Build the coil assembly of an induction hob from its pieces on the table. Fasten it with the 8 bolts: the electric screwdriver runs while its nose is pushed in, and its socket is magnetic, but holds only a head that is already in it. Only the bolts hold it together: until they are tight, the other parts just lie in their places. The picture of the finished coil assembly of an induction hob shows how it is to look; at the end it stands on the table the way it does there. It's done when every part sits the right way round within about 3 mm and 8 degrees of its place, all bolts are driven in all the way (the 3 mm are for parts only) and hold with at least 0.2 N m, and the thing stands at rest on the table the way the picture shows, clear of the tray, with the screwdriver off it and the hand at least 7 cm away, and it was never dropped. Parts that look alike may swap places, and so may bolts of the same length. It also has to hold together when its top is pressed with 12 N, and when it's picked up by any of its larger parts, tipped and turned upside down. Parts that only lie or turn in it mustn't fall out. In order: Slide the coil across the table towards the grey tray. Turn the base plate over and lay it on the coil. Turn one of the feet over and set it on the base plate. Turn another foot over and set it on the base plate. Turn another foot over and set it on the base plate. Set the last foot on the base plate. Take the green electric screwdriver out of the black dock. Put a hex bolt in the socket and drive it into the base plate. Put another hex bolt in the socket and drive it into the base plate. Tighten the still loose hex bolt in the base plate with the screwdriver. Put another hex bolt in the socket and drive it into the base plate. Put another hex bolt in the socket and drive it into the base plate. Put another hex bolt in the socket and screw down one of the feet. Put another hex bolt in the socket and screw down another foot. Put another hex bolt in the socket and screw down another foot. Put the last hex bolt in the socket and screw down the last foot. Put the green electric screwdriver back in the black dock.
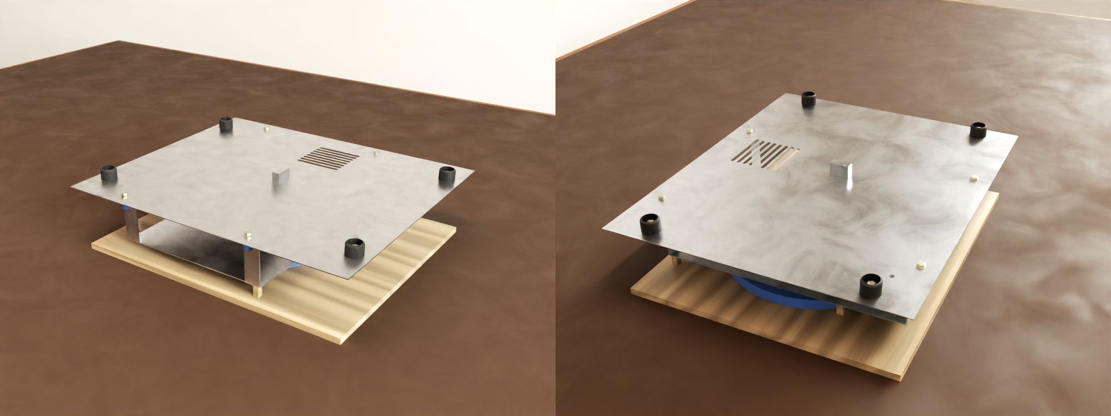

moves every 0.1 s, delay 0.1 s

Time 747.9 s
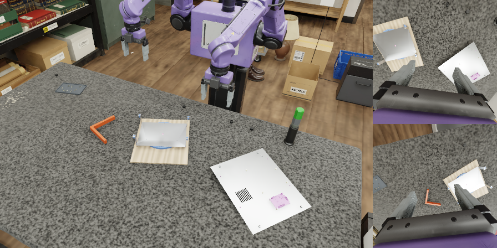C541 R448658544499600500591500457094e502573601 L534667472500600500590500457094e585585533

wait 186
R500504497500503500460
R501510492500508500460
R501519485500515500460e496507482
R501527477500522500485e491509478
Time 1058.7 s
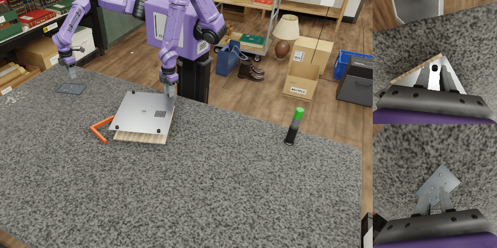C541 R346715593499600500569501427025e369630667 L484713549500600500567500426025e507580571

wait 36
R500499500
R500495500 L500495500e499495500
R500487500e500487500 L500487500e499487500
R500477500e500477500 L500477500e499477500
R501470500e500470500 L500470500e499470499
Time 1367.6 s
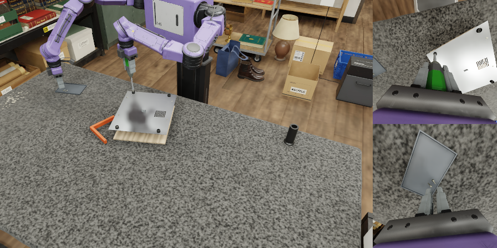C541 R333723579499600500549500413014e371620637 L436682555501600502569500427033e511643521

hold
L501501500
L501501499
L501502500
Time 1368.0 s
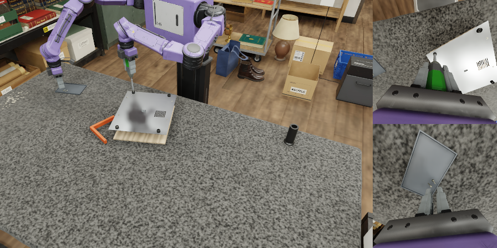C541 R333723579499600500549500413014e371620637 L436683555501600502569500427033e512643521

L501501500
L501501501
L500501501
L500501501
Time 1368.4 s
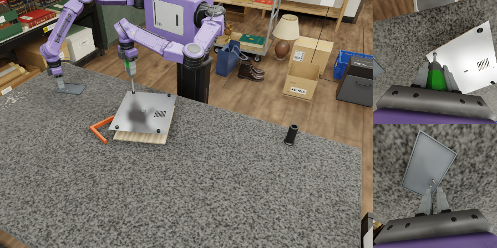C541 R333723579499600500549500413014e371620637 L437684555501600502569500427033e512644521

L499501501
L499500500
L499499499
L500499498
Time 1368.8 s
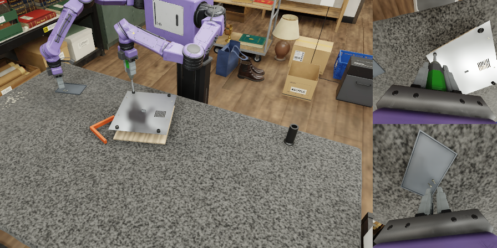C541 R333723579499600500549500413014e371620637 L436684555501600502569500427033e512644521

L501499498
L502499499
L502499501
hold
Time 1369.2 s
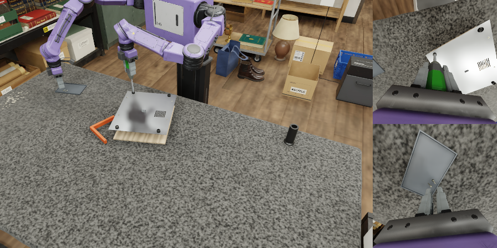C541 R333723579499600500549500413014e371620637 L437684554501600502569500427033e512644521

L501499502
L500498502
L499498501
hold
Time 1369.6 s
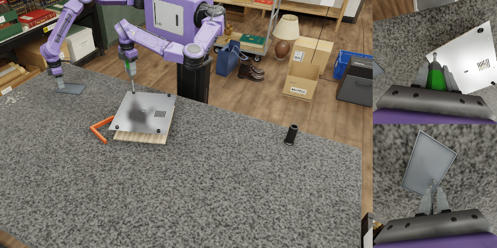C541 R333723579499600500549500413014e371620637 L437684555501600502569500427033e512644521

L499499500
hold
L500499499
hold
L501499498
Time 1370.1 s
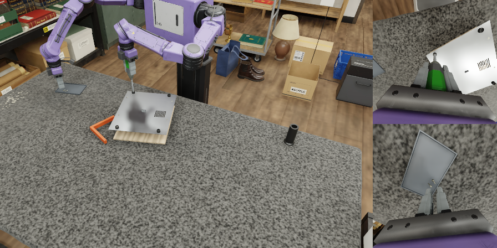C541 R333723579499600500549500413014e371620637 L436684555501600502569500427033e512644521

L502500499e501504501
L502500500
L501501502
L500501502
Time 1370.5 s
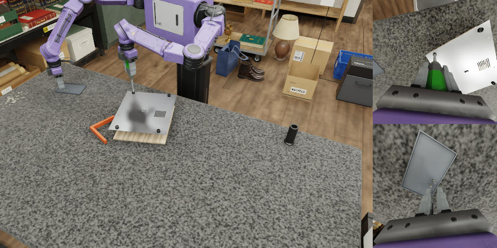C541 R333723579499600500549500413014e371620636 L437684554501600502569501427033e512645521

L499501502
L498501501
L498501500
L498501499
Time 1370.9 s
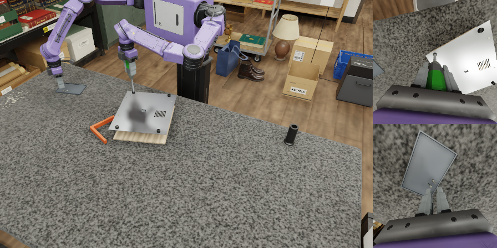C541 R333723579499600500549500413014e371620636 L437685555501600501569500427033e512645521

L499501498
L500501497
L502501498
L503501500
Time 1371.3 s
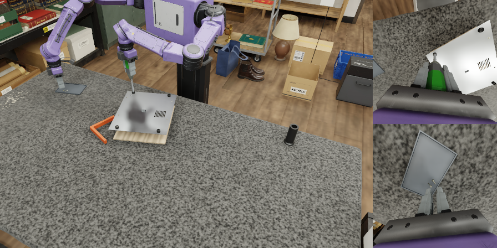C541 R333723579499600500549500413014e371620636 L436685554501600502569500427033e512645522

L503501501
L503501503
L501501503
L499500503
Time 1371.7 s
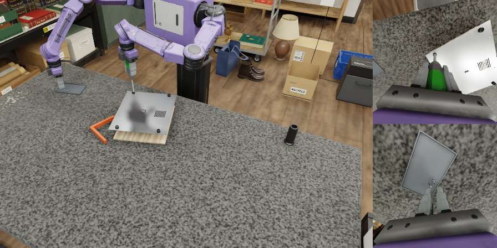C541 R333723579499600500549500413014e372620636 L437685555501600502569501427033e512645521

L498500501
L498500500
L498500498
L499500497
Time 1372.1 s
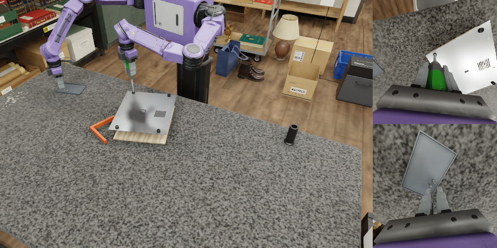C541 R333723579499600500549500413014e372620636 L436685555502600501569500427033e511644521

L500500498
L502500499
L502500500
L502500501
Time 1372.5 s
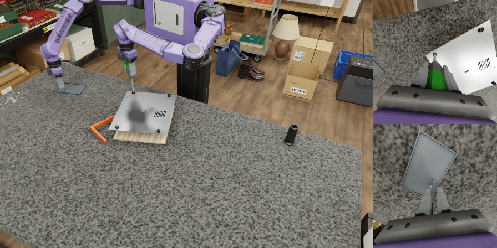C541 R333723579499600500549500413014e372620636 L436685554501600502569501427033e512645521

L501500501
L500500501
hold
hold
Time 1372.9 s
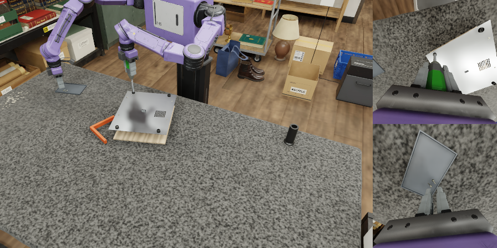C541 R333723579499600500549500413014e372620636 L437685555501600501569501427033e512645521

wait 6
L500501500
L500502500
hold
L500503501
hold
hold
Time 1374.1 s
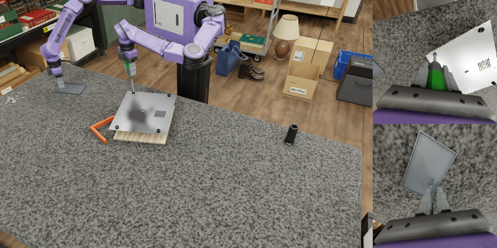C541 R333723579499600500549500413014e372620636 L437685555501600501569500427033e512645521

L500502500
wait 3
L500503500e500506502
hold
hold
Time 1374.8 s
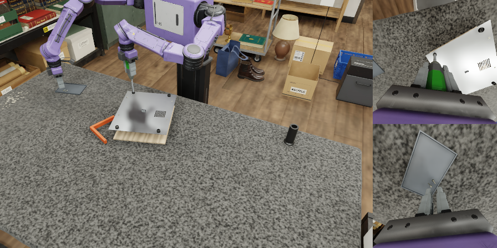C541 R333723579499600500549500413014e372620636 L437685555501600501569500427033e512645521

R500500500
hold
hold
hold
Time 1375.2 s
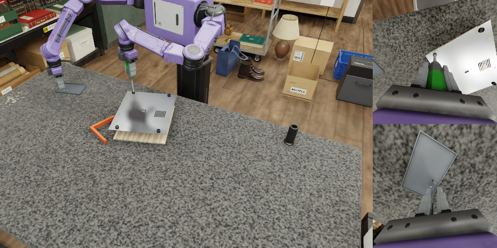C541 R333723579499600500549500413014e372620636 L437685555501600501569500427033e512646522

hold
hold
L500503500
hold
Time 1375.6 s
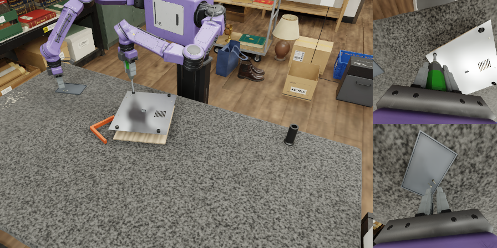C541 R333723579499600500549500413014e371620636 L437685555501600501569500427033e512646522

hold
L500503500
hold
hold
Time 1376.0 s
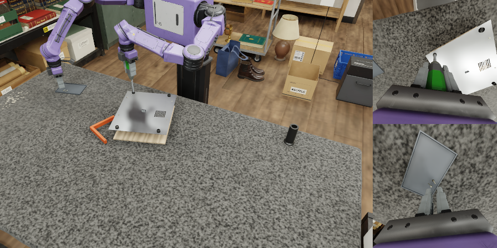C541 R333723579499600500549500413014e371620636 L437686555501600501569500427033e512646522

hold
L500503500
hold
hold
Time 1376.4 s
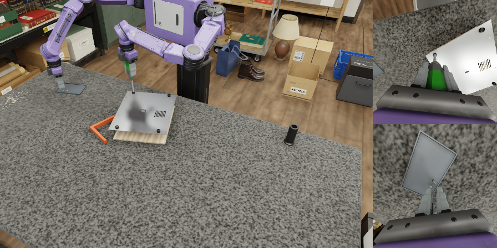C541 R333723579499600500549500413014e371620636 L437686555501600501569500427033e512646522

L500503500
hold
hold
hold
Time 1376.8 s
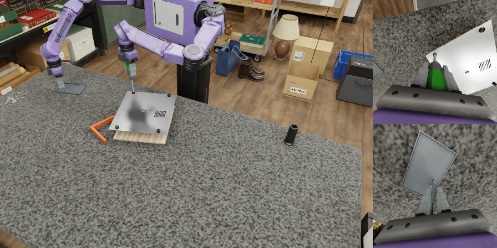C541 R333723579499600500549500413014e371620636 L437686555501600501569500427033e512646522

hold
hold
hold
L500503500
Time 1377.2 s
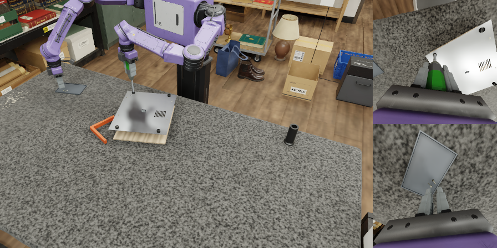C541 R333723579499600500549500413014e371620636 L437686555501600501569500427033e512646522

hold
hold
hold
hold
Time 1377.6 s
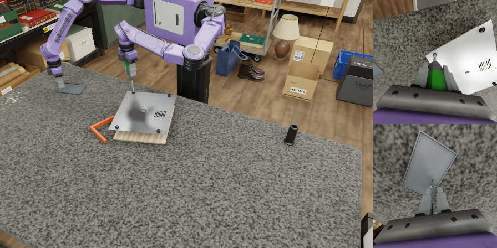C541 R333723579499600500549500413014e371620636 L437686555501600501569500427033e512646522

L500503500
hold
hold
L500503500
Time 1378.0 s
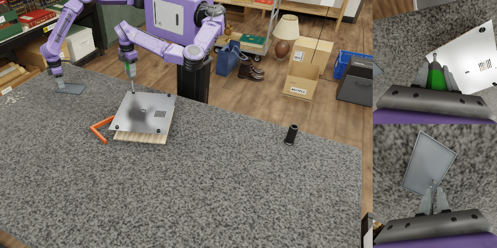C541 R333723579499600500549500413014e371620636 L437686555501600501569500427033e512646522

hold
hold
hold
hold
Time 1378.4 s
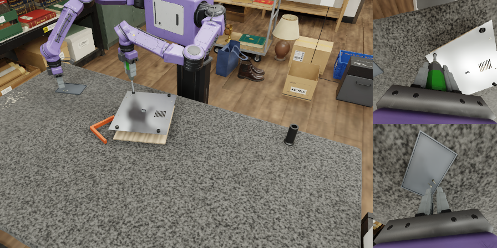C541 R333722579499600500549500413014e371620636 L437686555501600501569500428033e512646522

hold
hold
hold
hold
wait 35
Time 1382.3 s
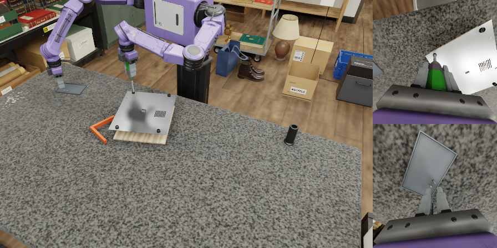C541 R333723579499600500549500413014e371620636 L437686555501600501569500427033e512646522

hold
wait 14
R503502501
R508505504500501500500
R513509507501502500500
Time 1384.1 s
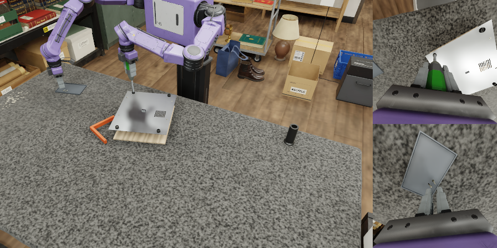C541 R333723579499600500549500413014e371620636 L437686555501600501569500427033e512646522

R518512510500504500500e498497507
R517513509500504500500
R514513507
R507510504
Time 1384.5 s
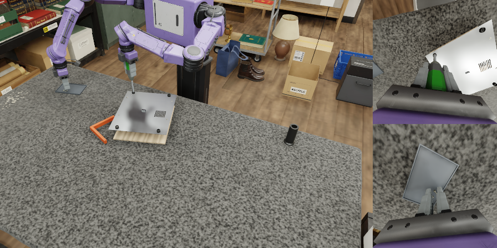C541 R339727582499600500545500411014e371618638 L437687555501600501569500427033e512647522

R503509502
R500507500
R500505500
R499503500
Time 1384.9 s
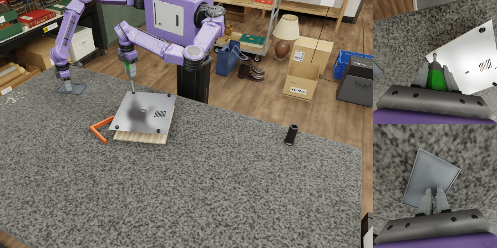C541 R341730583499600500545500411014e371619638 L437686555501600501569500427033e512647522

R500503500
hold
hold
hold
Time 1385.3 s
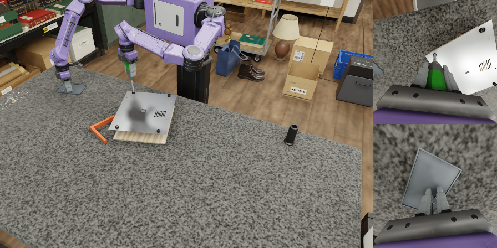C541 R341731583499600500545500411014e371620638 L437686555501600501569500427033e512647522

R499500500500501500494
hold
R499500500500500500497
hold
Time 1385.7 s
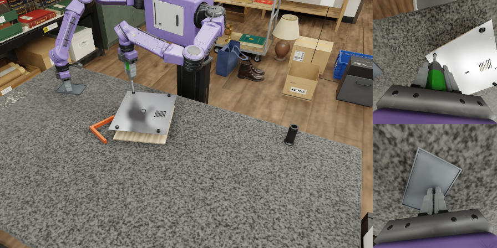C541 R340731583499600500544500410006e371620638 L437686555501600501569500427033e512647522

hold
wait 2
R500497500
R501494500
R505492503
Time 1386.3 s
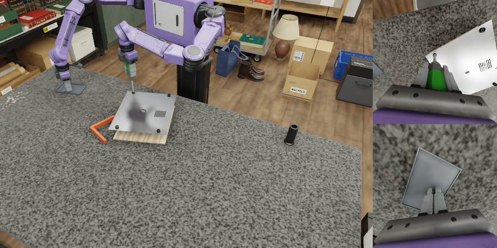C541 R340731583499600500545500411006e371620638 L437686555501600501569500427033e512647522

R510493507
R515496510
R517499511
R514503510e498495507
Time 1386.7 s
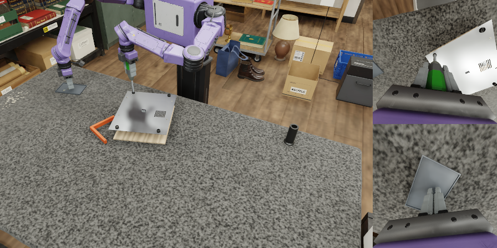C541 R344728585499600500545500411006e371616640 L437686555501600501569500427033e512647522

R510505507
R505507504
R502507501 L499503500
R500505500
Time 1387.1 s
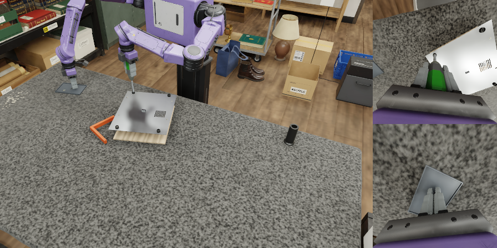C541 R347730588499600500545500411006e371615642 L437686555501600501569500427033e512646522

R499504499501500500508
hold
hold
hold
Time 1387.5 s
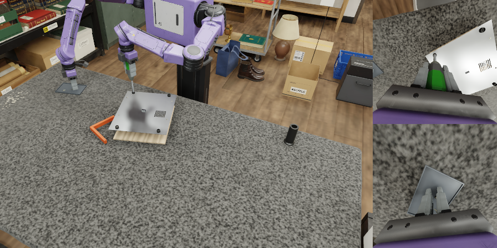C541 R347731588499600501545501411014e371616641 L437686555501600501569500427033e512646522

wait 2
R500499500
R500494500
R498488500499500500503
R494482497
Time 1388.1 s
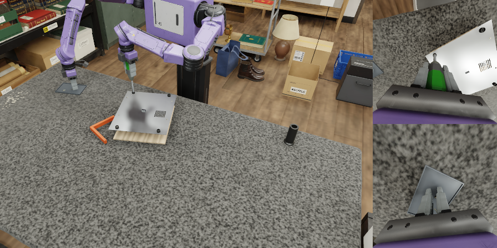C541 R347730588499600501545501411014e371615641 L436686555501600501569500427033e512646522

R488481494499500501495
R484485492
R483491492500500502500
R486496493
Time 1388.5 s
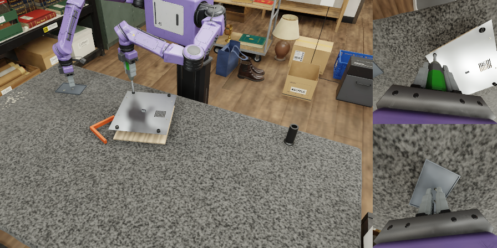C541 R344724586498600499545500411012e371613643 L437686555501600501569500427033e512646522

R489499494499500502500
R492499496
R494499497
R496499498
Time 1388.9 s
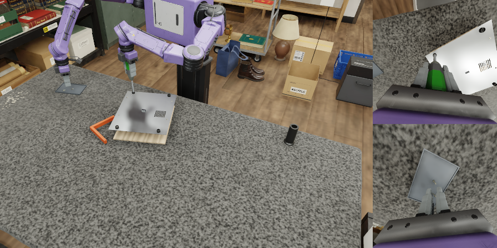C541 R340723584496600499545500410012e371614641 L436686555502600502569500427033e512646522

hold
hold
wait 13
R500501500500499500500 L500500500
R501502500500497500500 L500496500
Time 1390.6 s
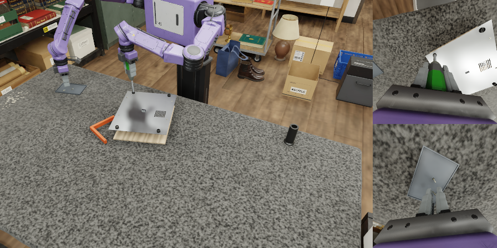C541 R339723584496600499545500410012e371614641 L436686555501600501569500427033e512646522

R502504499500493500500 L498489501
R503506499500489500500 L496482503
R503507498500486500500e498509502 L488475508e485484503
R504508499500483500500 L479477516
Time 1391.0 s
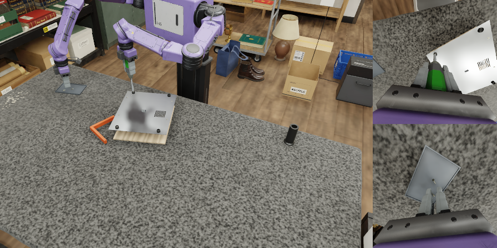C541 R339725583496600498553501415012e371615641 L436683555501600502569500427033e511644521

R504509499500483500500 L468479523e464486516
R503508499500484500500 L459479527
R503508499500488500500 L456479528e455484527
R503507499500491500500 L457480529
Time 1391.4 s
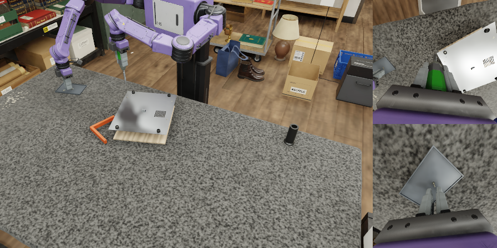C541 R341727583497600498568501427012e370618642 L424675563502600502569500427033e500638526

R502507500500495500500 L462482527
R501506500500497500500 L467484524e469488529
R501506500 L474487518
R501505500 L481491513
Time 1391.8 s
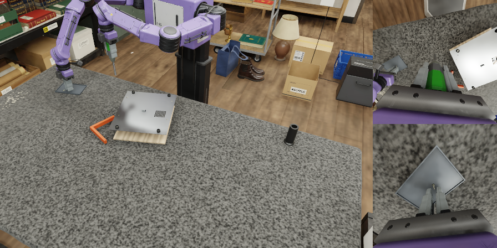C541 R341730583497600498573501432012e370620641 L411669572502600501569500427033e487632536

R500503500 L487494508
R500502500500500500495 L491495505
R500501500 L494496504
L495497502
